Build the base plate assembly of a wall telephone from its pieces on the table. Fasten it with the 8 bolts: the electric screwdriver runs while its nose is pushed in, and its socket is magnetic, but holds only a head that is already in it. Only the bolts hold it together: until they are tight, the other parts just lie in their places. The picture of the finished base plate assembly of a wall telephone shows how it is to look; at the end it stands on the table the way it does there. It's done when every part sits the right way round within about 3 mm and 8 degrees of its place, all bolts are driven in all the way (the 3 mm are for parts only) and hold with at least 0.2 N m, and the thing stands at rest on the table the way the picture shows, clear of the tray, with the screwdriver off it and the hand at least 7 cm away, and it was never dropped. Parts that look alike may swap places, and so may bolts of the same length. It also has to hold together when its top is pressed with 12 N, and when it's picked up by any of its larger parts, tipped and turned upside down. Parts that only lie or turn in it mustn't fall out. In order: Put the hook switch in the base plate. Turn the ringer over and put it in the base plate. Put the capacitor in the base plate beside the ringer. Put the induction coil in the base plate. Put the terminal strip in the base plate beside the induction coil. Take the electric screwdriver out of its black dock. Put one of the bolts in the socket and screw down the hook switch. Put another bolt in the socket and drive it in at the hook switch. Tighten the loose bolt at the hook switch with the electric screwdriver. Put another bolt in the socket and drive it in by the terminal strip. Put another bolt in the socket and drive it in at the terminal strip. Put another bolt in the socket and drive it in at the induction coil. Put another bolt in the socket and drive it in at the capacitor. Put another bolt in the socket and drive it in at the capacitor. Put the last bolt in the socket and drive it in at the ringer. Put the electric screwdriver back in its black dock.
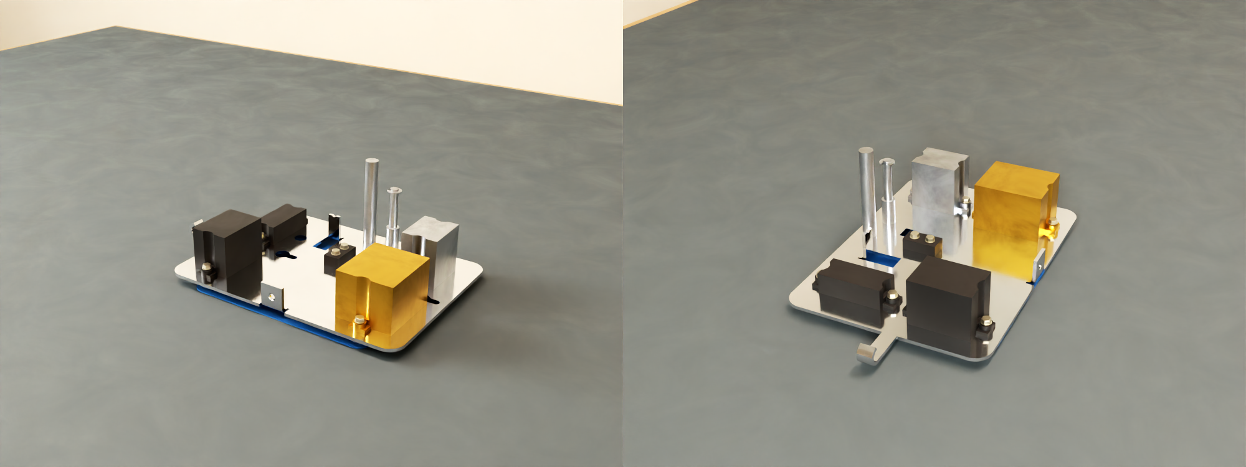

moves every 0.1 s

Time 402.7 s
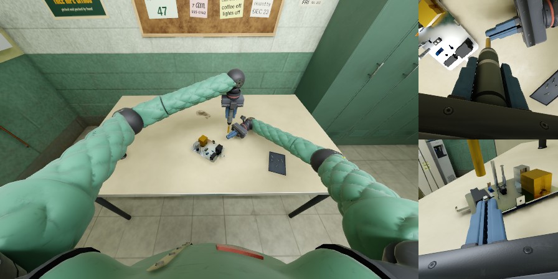C548 R526667403419505441441499581002e621623324 L527626404500600499600500501030e412593354 E499547

L499503498
L499505497
L499507498
L499507498
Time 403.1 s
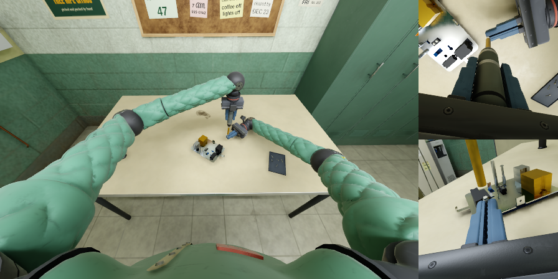C548 R526667403419505441441499581002e621623324 L527629404500600499600500501030e412594353 E499547

L498506498
L498503498
L499502498
L499502498
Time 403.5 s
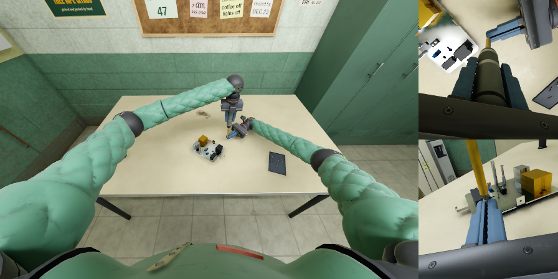C548 R526667403419505441441499581002e621623324 L526631403500600499600500501030e412596353 E499547

L499502499
L499500499
L499500499
R499497499 L499501498
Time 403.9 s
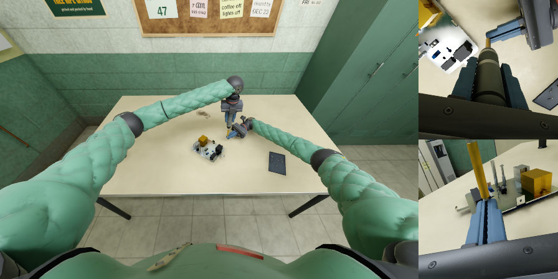C548 R526667403419505441441499581002e621623324 L526633403500600500600500501030e412596352 E499547

R499497499 L499502499
R499496499499500500500 L499503499
L499504499
L499504498
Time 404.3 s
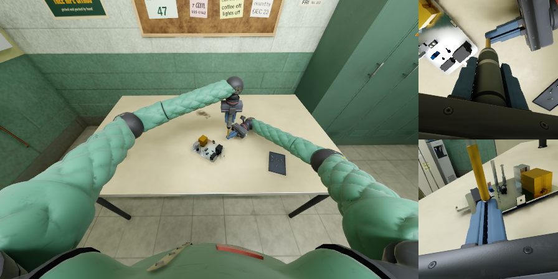C548 R526667403419505441441500581002e621623324 L527634404501600500600499501030e412597352 E499547

L499503498
hold
hold
L498502498
hold
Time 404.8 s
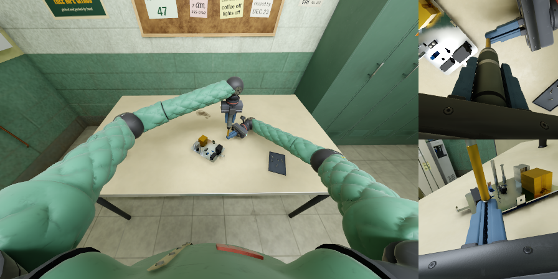C548 R526667403419506441441500581002e621623324 L527634403501600500600499501030e412597352 E499547

hold
hold
L499501498
L500500498
L499499498
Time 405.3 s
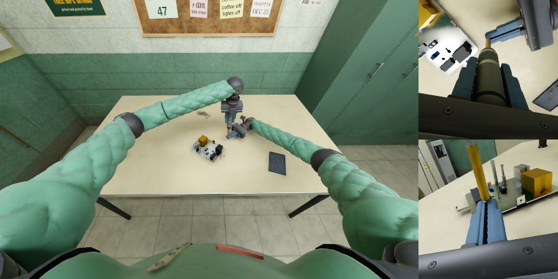C548 R526667403419506441441500581002e621623324 L527634403501600500600499501030e412597352 E499547

L499499498
L499499498
hold
hold
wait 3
